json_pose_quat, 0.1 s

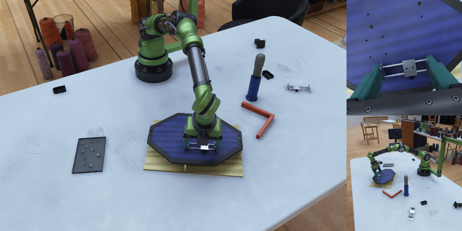R 518 -91 72, -21 15 -97, 58 82 0, 83. Camera 1015 -469 768, -64 36 -68, 49 87 -1
{"arm": {"position": [0.518, -0.091, 0.072], "rotation": [0.126, -0.300, -0.945, -0.039], "gripper": 0.083}}

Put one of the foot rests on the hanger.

{"arm": {"position": [0.519, -0.091, 0.069], "gripper": 0.073}}
